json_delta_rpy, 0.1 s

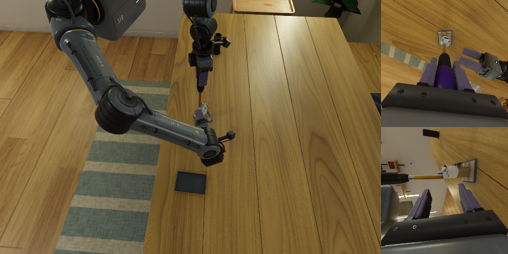R 437 -171 110, -46 83 -31, 38 -13 -92, 60. L 405 -94 249, 0 0 -100, 57 -82 0, 35. Base. Camera 617 -759 918, -21 54 -81, 93 36 0

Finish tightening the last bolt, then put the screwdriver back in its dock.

{"left": {"position": {"x": -0.1, "y": 0.4, "z": -2.4}, "grip": 0.27}}
